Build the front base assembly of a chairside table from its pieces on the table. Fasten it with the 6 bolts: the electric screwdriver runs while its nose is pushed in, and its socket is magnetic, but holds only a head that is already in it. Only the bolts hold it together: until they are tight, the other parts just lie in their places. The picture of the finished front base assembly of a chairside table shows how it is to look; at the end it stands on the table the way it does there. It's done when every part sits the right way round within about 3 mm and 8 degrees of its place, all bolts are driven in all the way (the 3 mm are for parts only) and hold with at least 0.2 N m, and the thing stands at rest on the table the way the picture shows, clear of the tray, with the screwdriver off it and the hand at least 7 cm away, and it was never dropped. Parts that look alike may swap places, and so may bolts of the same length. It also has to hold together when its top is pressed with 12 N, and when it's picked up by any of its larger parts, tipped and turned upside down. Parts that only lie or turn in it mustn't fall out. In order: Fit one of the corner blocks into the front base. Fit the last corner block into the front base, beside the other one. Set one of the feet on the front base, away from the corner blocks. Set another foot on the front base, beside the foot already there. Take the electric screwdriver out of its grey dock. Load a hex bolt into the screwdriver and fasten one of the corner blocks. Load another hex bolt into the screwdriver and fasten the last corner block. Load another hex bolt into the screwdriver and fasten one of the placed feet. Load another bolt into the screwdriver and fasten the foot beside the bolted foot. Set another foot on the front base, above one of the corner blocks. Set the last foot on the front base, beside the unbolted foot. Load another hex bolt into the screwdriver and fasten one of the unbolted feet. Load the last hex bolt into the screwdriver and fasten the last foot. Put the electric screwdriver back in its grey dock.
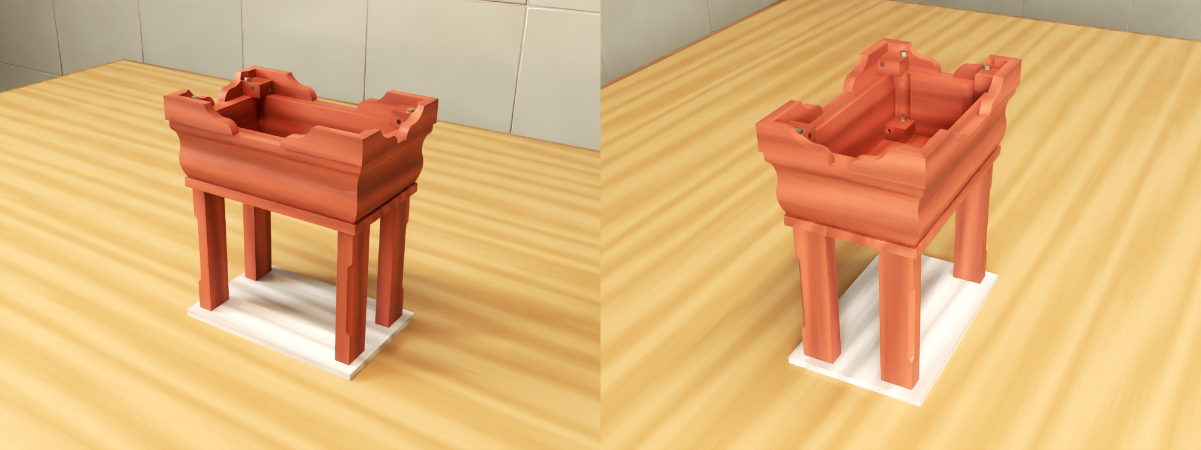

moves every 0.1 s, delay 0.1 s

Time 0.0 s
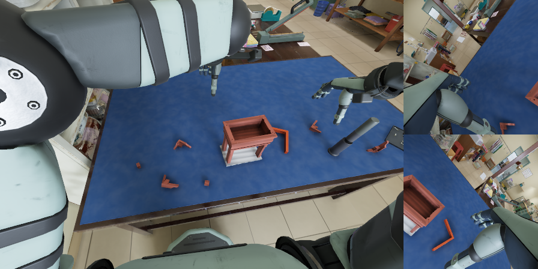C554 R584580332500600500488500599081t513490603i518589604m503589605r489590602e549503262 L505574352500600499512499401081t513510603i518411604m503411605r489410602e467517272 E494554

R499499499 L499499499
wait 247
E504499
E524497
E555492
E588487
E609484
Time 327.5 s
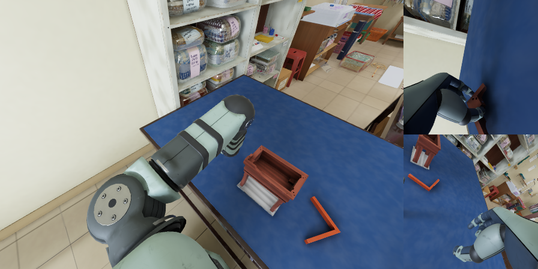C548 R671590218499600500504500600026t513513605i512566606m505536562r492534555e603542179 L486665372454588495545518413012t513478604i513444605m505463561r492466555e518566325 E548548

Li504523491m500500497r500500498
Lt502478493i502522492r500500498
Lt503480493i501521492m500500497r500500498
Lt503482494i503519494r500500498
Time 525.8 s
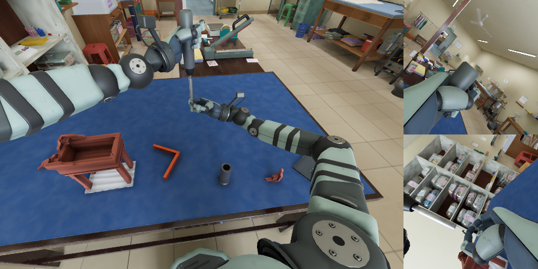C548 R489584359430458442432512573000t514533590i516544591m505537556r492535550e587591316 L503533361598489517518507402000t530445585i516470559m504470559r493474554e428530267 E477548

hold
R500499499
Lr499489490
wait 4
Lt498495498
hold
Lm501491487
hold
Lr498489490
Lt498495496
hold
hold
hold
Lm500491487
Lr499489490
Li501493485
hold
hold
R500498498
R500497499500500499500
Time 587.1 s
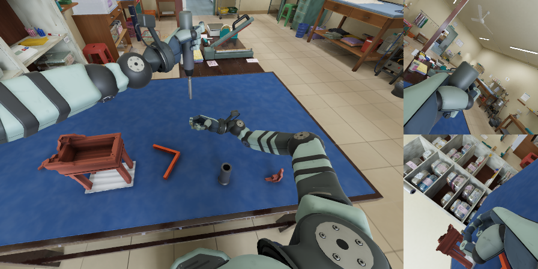C548 R489609358431474432429504570000t515533590i516543591m506537557r492535550e574594322 L503534361598492517517505402000t530445585i516470559m504470558r492473554e426531267 E477548

Lr500489491
hold
hold
hold
Lt498497498
Lr499489491
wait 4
Ri500498500
Lm501491488
Li502493487
Ri500498499
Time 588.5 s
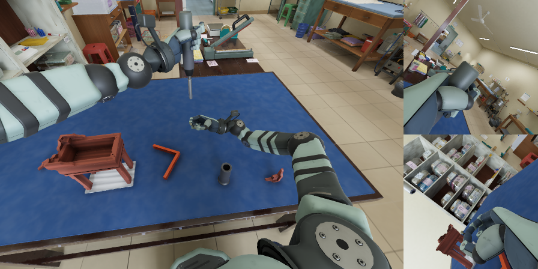C548 R489609358431474432429504570000t515533590i516543592m506537557r492535550e574594322 L503534361598492517517505402000t530445585i516470559m505470558r493473554e426531267 E477548

hold
Lt499497499m500491488r498489491
hold
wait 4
Ri501497498
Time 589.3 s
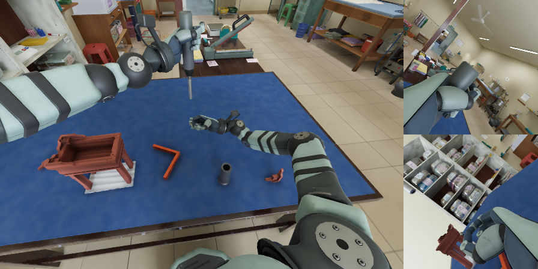C548 R489609358431474432429504570000t515533590i516543592m506537557r492535550e574594322 L503534361598492517517505402000t530446586i517470559m505470558r492473554e426531267 E477548

Lt498496497m500491488
Lr499489490
Li501493487
Lr500489491
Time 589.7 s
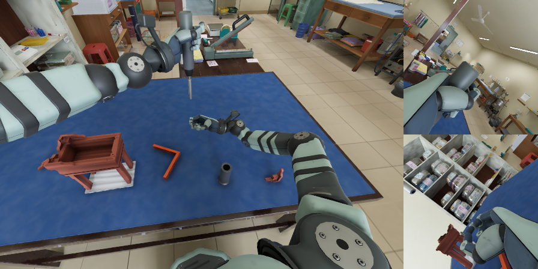C548 R489609358431474432429504570000t515533590i516543592m506537557r492535550e574594322 L503534361598492517517505402000t530445585i517470559m505470558r492473553e426531267 E477548

hold
Lt499496498
Rt501502499
hold
R499497498500502500500
R499495498500504501500 Lr499489491
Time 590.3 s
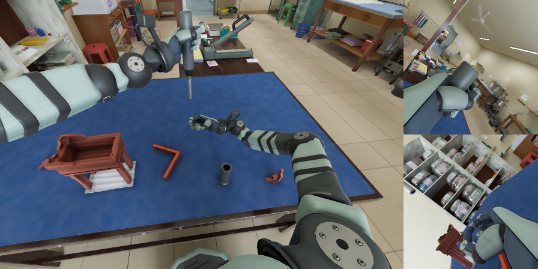C548 R489609358431474432429504570000t515533590i516543592m506537557r492535550e574594322 L503534361598492517517505402000t530445586i516470559m505470558r493473553e426531267 E477548

R500492498499507503500
R501490498498510505500e507494498
R501486498498513506500
R500484499498514507500
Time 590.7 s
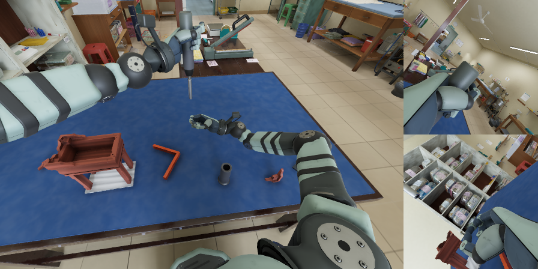C548 R489607358426469440437502577000t515533590i516543592m506537557r492535550e577591321 L503534361598492517517505402000t530445586i516470559m505470558r493473553e426531267 E477548

R500483499498515507500 Li502493487
R500483498498516507500
R499484498498516507500
R499484498498515507500
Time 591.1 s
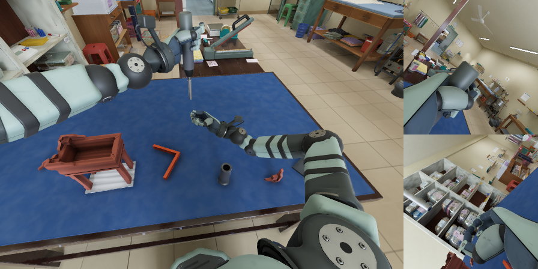C548 R489600359418459460456499590000t515533590i516543592m506537557r492535550e583589319 L503534361598492517517505402000t530445586i517470559m505470558r493473553e426531267 E477548

R499484498498514507500
R499484498498513507500
R498485498498511506500 Lr498489491
R498485498498509504500
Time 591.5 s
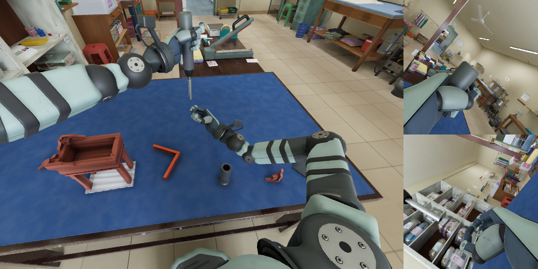C548 R488593360416449480477499597000t515533590i516543592m506537557r492535550e584589318 L503534361598492517517505402000t530445586i517470559m505470558r493473553e426531267 E477548

R498485498499506502500
R499486499500502501500
R499490498 Lr499489491
hold
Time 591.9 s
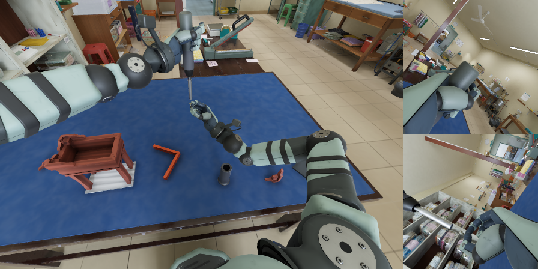C548 R488587360417446488486500599000t515533590i516543592m506537557r492535550e584588319 L503534361598492517517505402000t530445586i517470559m505470558r492473553e426531268 E477548

hold
R500499499 Li501493487
hold
Ri500497498
hold
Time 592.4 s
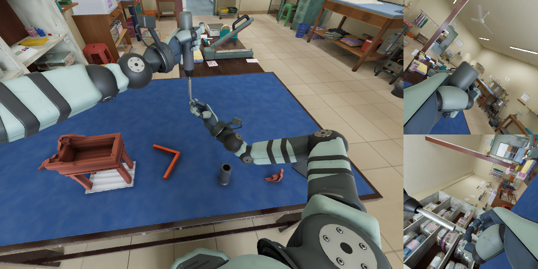C548 R488586360417446488486500599000t515533590i516543592m506537557r492535550e584588318 L503534361598492517517505402000t530445586i516470559m505470558r492473553e426531268 E477548

Lm499491488r500489491
hold
Lm500491488
hold
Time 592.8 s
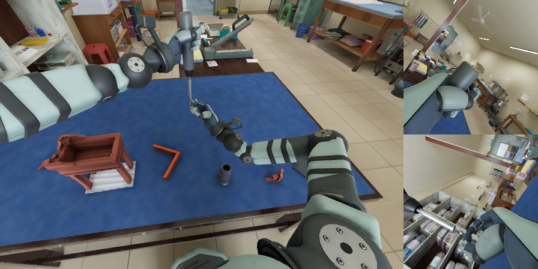C548 R488586360417446488486500599000t515533590i516543592m506537557r492535550e584588318 L503534361598492517517505402000t530445586i516470559m504470558r493473553e426531267 E477548

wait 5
Li502493487r499489492
hold
hold
hold
Lt498497498
hold
hold
Rt500503499
R500499498500500501500 Lr498489491
R500498498500500503500
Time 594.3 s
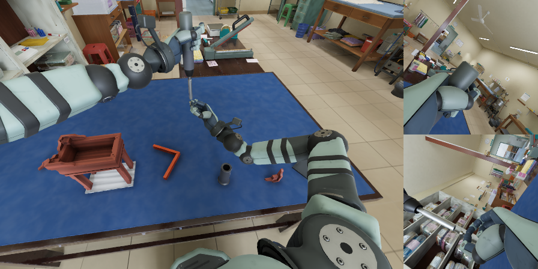C548 R488586360417446488486500599000t515533590i516543592m506537557r492535550e584588318 L503534361598492517517505402000t530445585i517470559m504470558r493473554e426531268 E477548

R500498497500500505500
R500498497499500506500 Lt499496498m501491488
R500498498499500505500 Lr499489491
R500497498500500504500
